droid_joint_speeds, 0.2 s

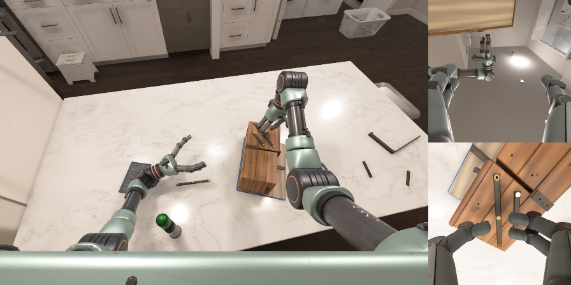R joints 36 0 72 4 -110 -117, 589 -219 178, -3 8 -100, -47 88 8, 22, tips 0 -20 130, 12 19 131, -12 19 131. L joints 8 5 52 119 -78 146, 510 77 150, 43 -87 24, 90 44 0, 124, tips 0 71 146, 12 -70 147, -12 -70 147. Torso joints 796. Base. Head 0 56. Camera 126 -1 785, 56 0 -83, 0 -100 0

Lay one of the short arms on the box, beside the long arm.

[0.00, 0.01, 0.00, 0.01, 0.00, 0.00, 0.82, 0.000, 0.000, 0.000, 0.000, 0.000, 0.000, 0.000, 0.000, 0.000, -0.19, 0.41, 0.52, -0.45, -0.20, 0.01, 0.08, 0.000, -0.024, 0.011, 0.000, 0.015, 0.009, 0.000, 0.015, 0.009, 0.000, 0.000, 0.000, 0.00, 0.00, 0.00]
